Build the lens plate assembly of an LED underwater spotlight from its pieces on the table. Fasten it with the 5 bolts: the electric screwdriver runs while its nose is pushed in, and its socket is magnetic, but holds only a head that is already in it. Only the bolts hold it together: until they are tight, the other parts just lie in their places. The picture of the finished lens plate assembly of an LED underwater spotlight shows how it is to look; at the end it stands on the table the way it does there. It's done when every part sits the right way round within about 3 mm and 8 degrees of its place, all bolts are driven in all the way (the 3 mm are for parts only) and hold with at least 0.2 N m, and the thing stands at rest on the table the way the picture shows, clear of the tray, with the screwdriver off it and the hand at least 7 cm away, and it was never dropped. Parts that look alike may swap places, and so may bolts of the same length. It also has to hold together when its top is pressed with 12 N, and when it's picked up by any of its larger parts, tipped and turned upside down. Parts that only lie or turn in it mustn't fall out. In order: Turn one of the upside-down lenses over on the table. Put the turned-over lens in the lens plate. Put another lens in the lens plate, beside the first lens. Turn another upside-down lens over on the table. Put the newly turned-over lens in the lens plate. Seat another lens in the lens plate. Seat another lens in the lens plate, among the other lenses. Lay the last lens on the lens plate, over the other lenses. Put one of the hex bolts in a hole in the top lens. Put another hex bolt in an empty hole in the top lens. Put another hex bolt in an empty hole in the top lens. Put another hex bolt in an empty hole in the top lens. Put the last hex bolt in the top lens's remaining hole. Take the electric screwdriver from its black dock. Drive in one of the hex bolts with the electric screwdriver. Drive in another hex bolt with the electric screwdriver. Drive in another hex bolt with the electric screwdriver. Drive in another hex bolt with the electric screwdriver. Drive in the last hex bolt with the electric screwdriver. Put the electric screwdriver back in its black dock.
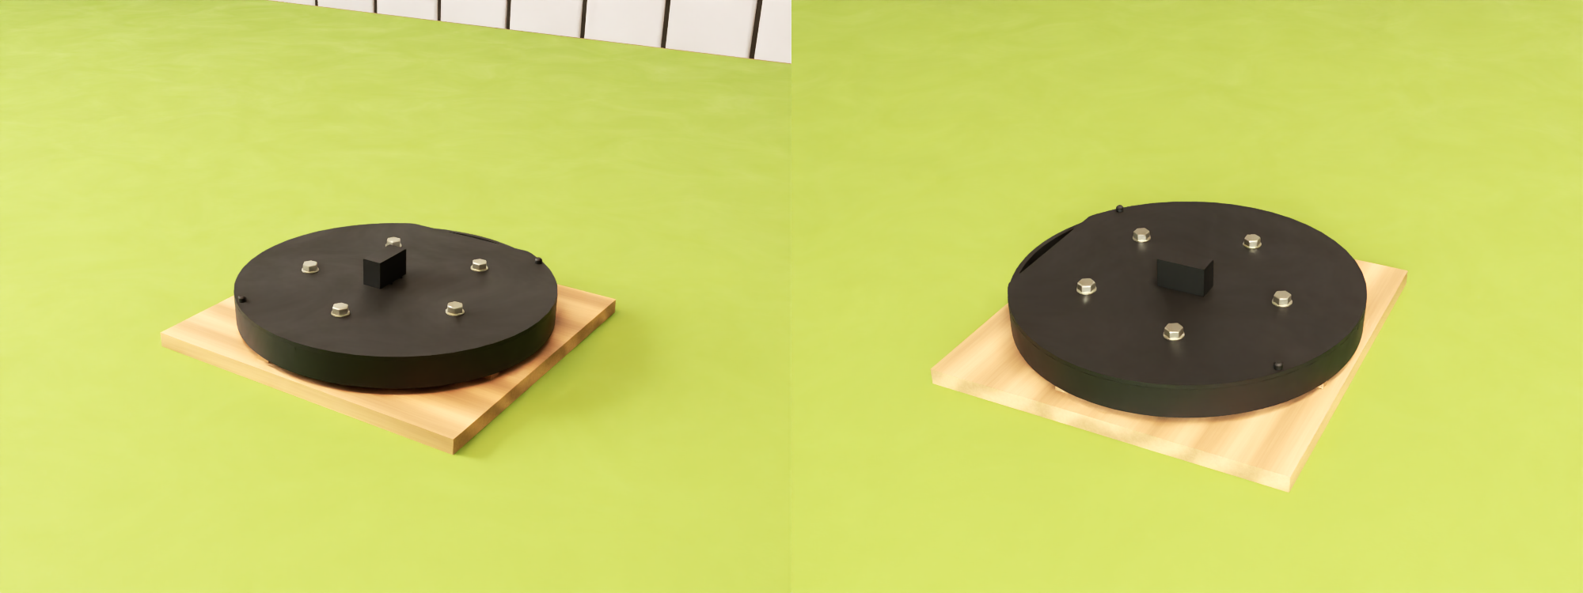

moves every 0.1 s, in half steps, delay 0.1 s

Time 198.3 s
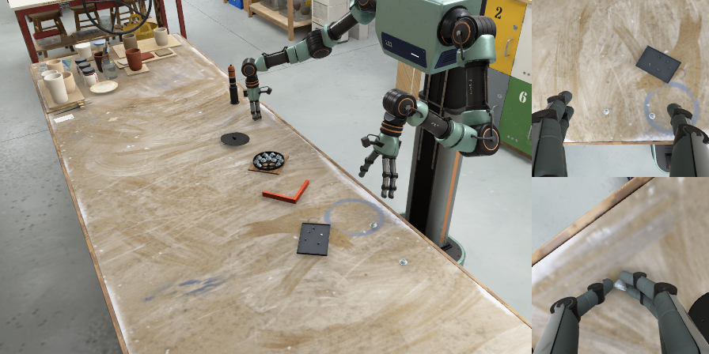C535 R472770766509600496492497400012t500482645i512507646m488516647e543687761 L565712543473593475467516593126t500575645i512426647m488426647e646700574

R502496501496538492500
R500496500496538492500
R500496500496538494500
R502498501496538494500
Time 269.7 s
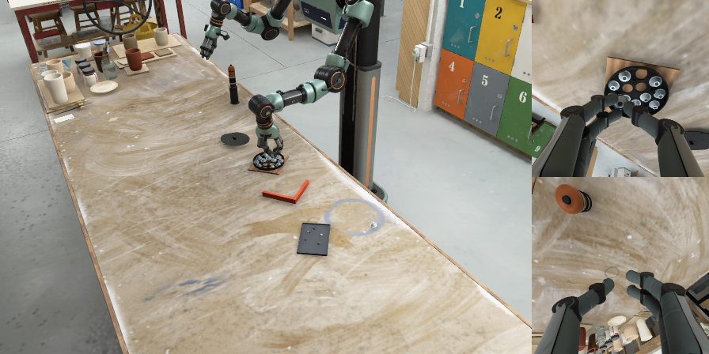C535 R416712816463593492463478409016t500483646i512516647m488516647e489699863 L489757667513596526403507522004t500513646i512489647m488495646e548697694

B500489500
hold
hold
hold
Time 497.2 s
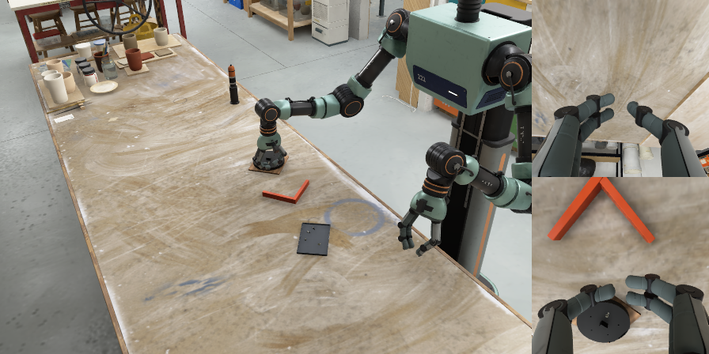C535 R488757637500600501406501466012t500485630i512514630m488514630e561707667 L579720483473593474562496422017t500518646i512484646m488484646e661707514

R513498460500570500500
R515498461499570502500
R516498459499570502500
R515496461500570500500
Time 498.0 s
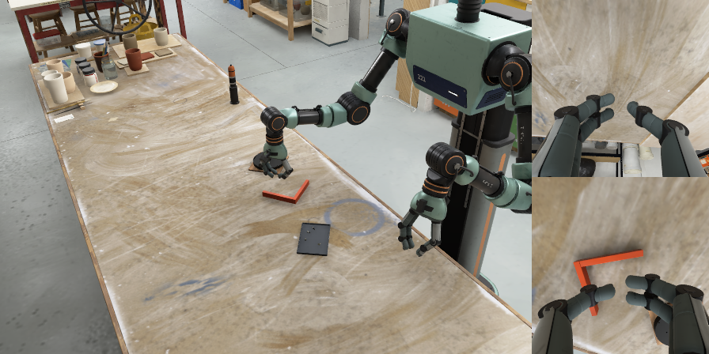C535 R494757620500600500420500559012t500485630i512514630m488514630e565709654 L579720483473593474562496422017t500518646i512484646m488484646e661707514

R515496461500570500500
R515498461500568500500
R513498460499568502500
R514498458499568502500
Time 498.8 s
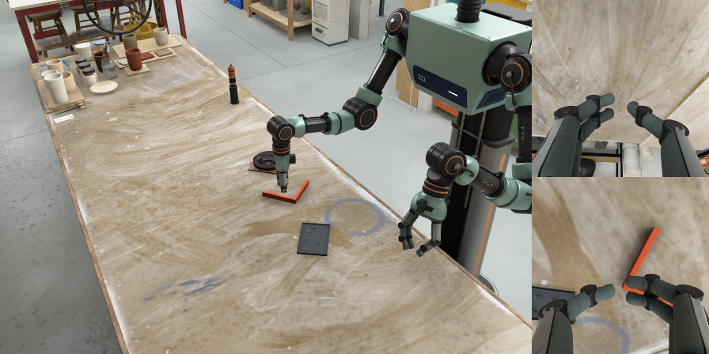C535 R499756603500600500501500600012t500485630i512514630m488514630e568707641 L579720483473593474562496422017t500518646i512484646m488484646e661707514

hold
hold
hold
hold
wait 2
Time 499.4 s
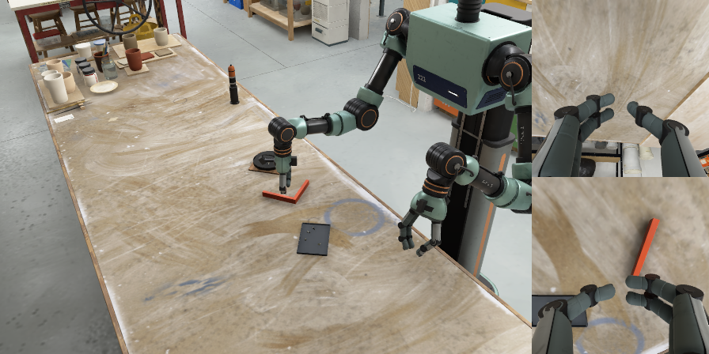C535 R499756601500600500512500599012t500485630i512514630m488514630e569707640 L579720483473593474562496422017t500518646i512484646m488484646e661707514

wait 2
B500501500
B500508500
B499520500
B498534500
B497546500
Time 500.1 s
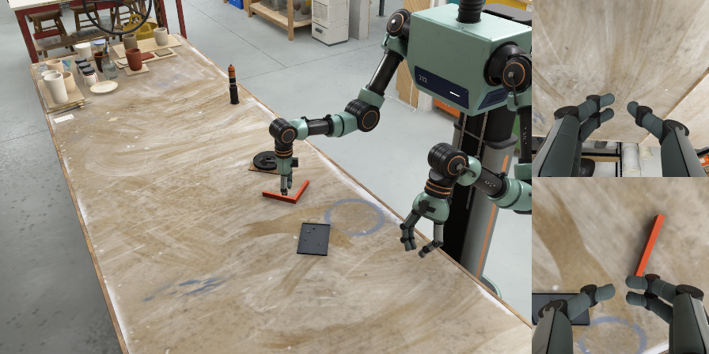C535 R501757598500600499512501599012t500485630i512514630m488514630e570707637 L580719480473593474562496422017t500518646i512484646m488484646e663707511

B497557501
B497562501
B497565500
R499500502 B497564500
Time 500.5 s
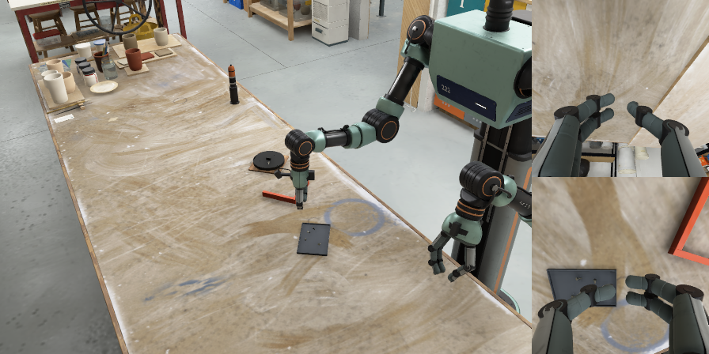C535 R514756576500600500511500599012t500485630i512514630m488514630e582707618 L594720458473593474562496422017t500518646i512484646m488484646e674707492

B497561500
B498556501
B498546500
B499533500
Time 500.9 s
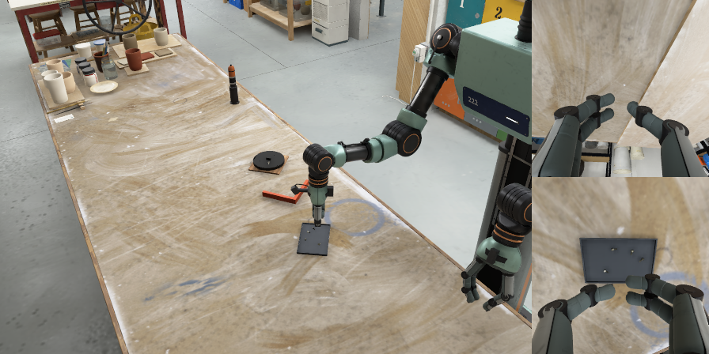C535 R526756555500600500511500599012t500485630i512514630m488514630e594707596 L606720437473593475562497422017t500518646i512484646m488484646e687707470

B499519500
hold
hold
hold
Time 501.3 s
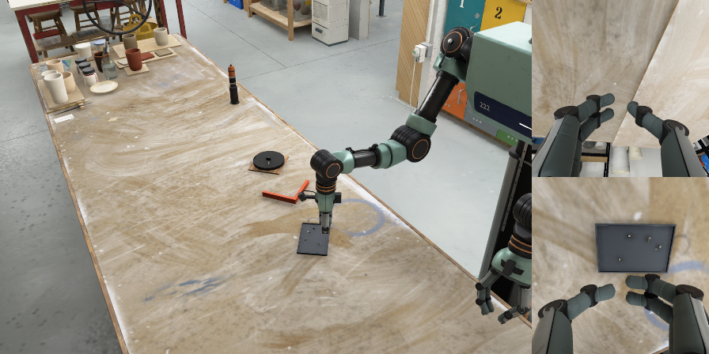C535 R529756549500600500511500599012t500485630i512514630m488514630e599707588 L609720431473593475562497422017t500518646i512484646m488484646e691707462

hold
hold
hold
hold
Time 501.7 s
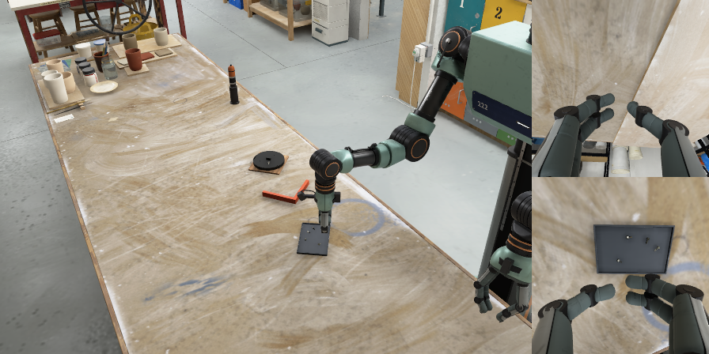C535 R529756549500600500511500599012t500485630i512514630m488514630e599707588 L609720431473593474562496422017t500518646i512484646m488484646e691707462

hold
hold
hold
hold
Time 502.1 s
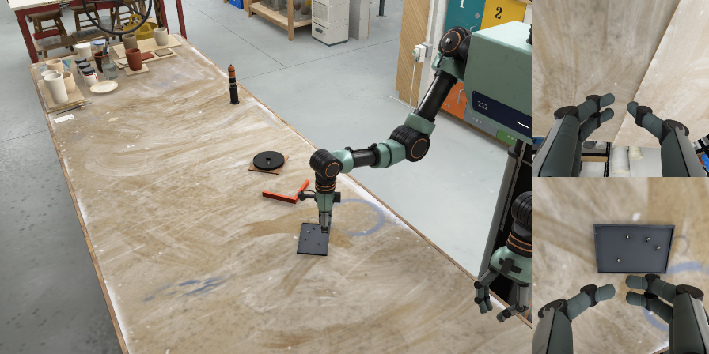C535 R529756549500600500511500599012t500485630i512514630m488514630e599707588 L609720431473593474562496422017t500518646i512484646m488484646e692707462

hold
hold
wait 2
R501504503
R502514501
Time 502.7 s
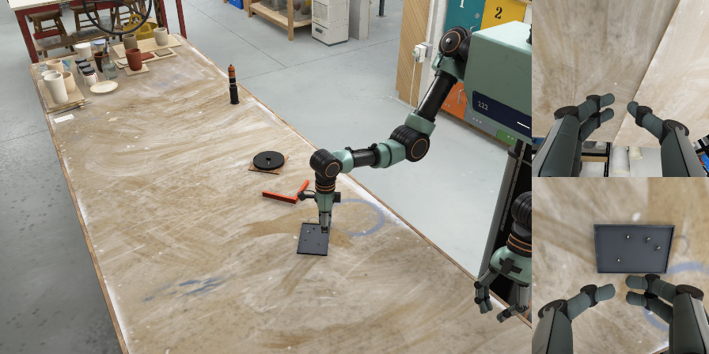C535 R529756549500600500511500599012t500485630i512514630m488514630e599707588 L609720431473593474562496422017t500518646i512484646m488484646e691707462

R502528501
R502544501
R502552501
R501552498
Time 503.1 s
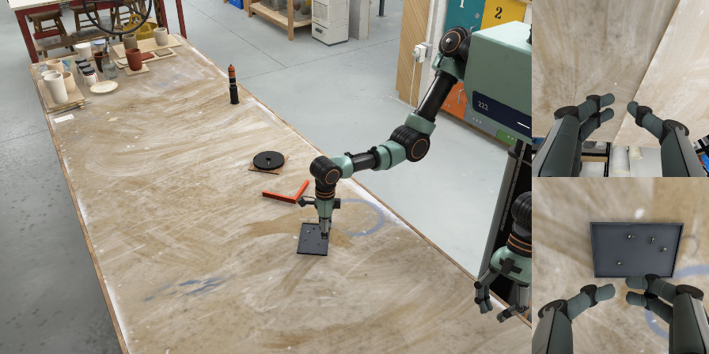C535 R530764549500600500511500599012t500485630i512514630m488514630e599707588 L609720431473593474562496422017t500518646i512484646m488484646e691707462

R501538498
R502522501
R502508501
hold
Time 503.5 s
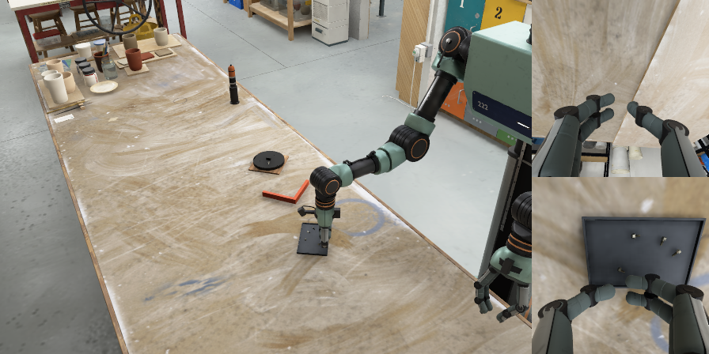C535 R529771548500600500511500599012t500485630i512514630m488514630e599707588 L609720431473593474562496422017t500518646i512484646m488484646e691707462

R501500503
hold
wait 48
R499500502500492500500
R495502503500484500500
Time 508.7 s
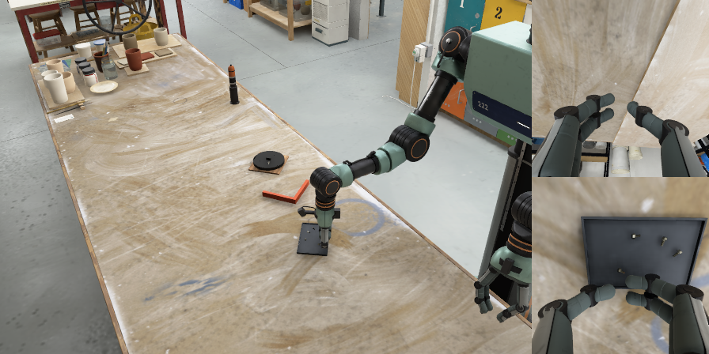C535 R529771548500600500511500599012t500485630i512514630m488514630e599707588 L609720431473593474562496422017t500518646i512484646m488484646e691707462

R490506505500470500500
R487510506497460501500
R488512504497462501500
R492508504500474500500
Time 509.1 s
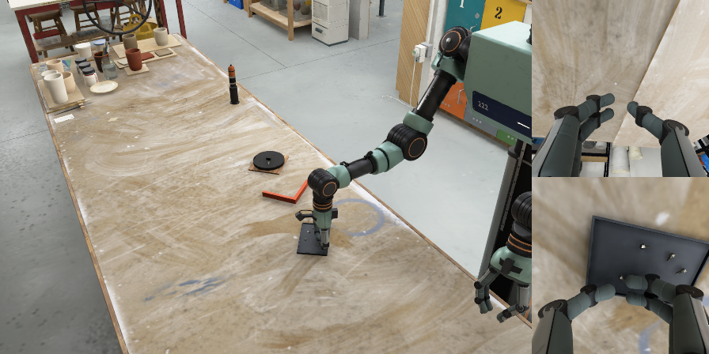C535 R527773549500600499488501599012t500485630i512514630m488514630e597706588 L609720431473593474562496422017t500518646i512484646m488484646e691707462

R497506503500486500500
R501504504
hold
R501500503
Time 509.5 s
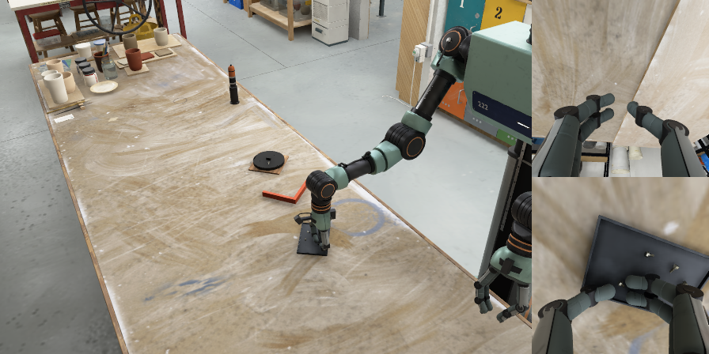C535 R526775549500600499479501598012t500485630i512514630m488514630e595705588 L609720431473593474562496422017t500518646i512484646m488484646e691707462

hold
hold
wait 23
Rt500506500i500496500m500495500
hold
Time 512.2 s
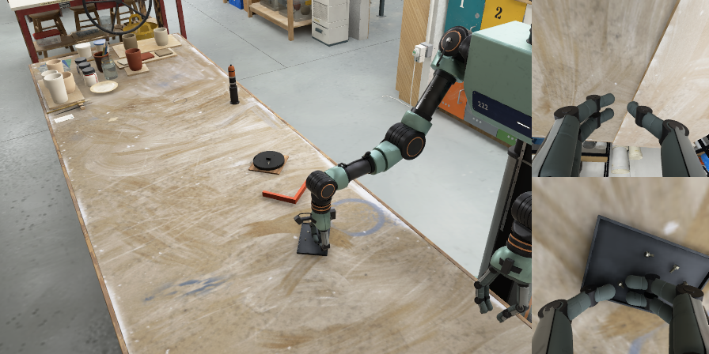C535 R526775549500600499480501598012t500485630i512514630m488514630e595705588 L609720431473593474562496422017t500518646i512484646m488484646e691707462

Ri500496500
Rt500504500i500496500m500495500
Rt500503500i500496500m500495500
Rt500504500i500496500m500495500
